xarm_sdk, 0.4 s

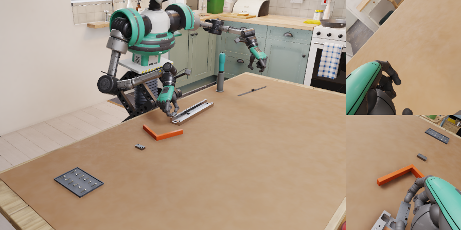R 435 -274 48, 31 8 -95, 23 -97 -1, 22, tips 16 21 107, 17 71 108, 6 45 63, -11 43 56, -22 42 51. L 518 333 142, 0 0 -100, -97 25 0, 29, tips 16 -17 107, 16 -77 108, 7 -44 74, -10 -40 66, -21 -39 60. Base. Camera 1334 -1307 658, -60 69 -41, 75 66 1
right.set_servo_cartesian([435.2, -274.4, 47.5, -179.6, -18.7, 13.2])
right.set_gripper_position(191)
right.move_thumb(16.4, 21.3, 106.9)
right.move_index(17.4, 71.0, 108.1)
right.move_middle(6.2, 44.8, 62.7)
right.move_ring(-10.5, 42.7, 56.2)
right.move_little(-21.8, 41.9, 51.1)
left.set_servo_cartesian([518.0, 333.2, 142.2, -179.9, -0.2, -104.3])
left.set_gripper_position(253)
left.move_thumb(16.3, -17.0, 106.9)
left.move_index(16.5, -77.4, 107.9)
left.move_middle(6.5, -43.7, 74.0)
left.move_ring(-9.6, -39.8, 65.8)
left.move_little(-21.0, -39.3, 59.8)
base.move(0.0, 0.0, 0.0)

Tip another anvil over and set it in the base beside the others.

right.set_servo_cartesian([435.4, -185.8, 48.1, -179.3, -18.5, 3.6])
right.set_gripper_position(57)
right.move_thumb(16.8, 31.2, 103.7)
right.move_index(18.7, 61.2, 104.5)
right.move_middle(6.2, 44.6, 62.9)
right.move_ring(-10.8, 42.9, 55.9)
right.move_little(-21.3, 41.9, 51.1)
left.set_servo_cartesian([517.9, 333.3, 142.1, -179.9, -0.2, -104.3])
left.set_gripper_position(255)
left.move_thumb(16.2, -17.4, 106.9)
left.move_index(16.5, -76.7, 107.9)
left.move_middle(6.5, -43.7, 74.1)
left.move_ring(-9.6, -39.9, 65.9)
left.move_little(-20.9, -39.6, 59.5)
base.move(0.0, 0.2, 0.0)
